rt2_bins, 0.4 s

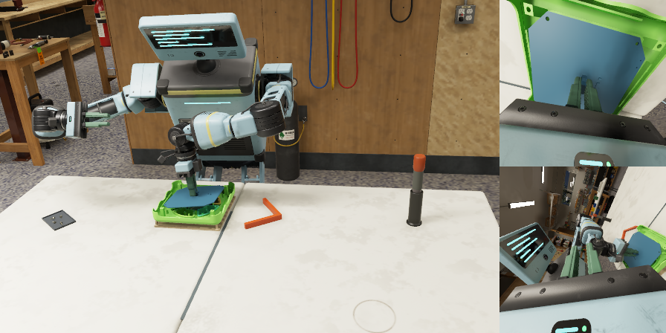R 448 -263 367, 0 100 0, 50 1 -87, 16. L 383 -26 77, 10 11 -99, -99 7 -10, 8. Base. Camera 1838 442 868, -89 -16 -42, -15 99 -7

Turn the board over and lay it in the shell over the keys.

0 128 128 128 128 128 128 219 126 126 128 128 128 128 254 128 128 128
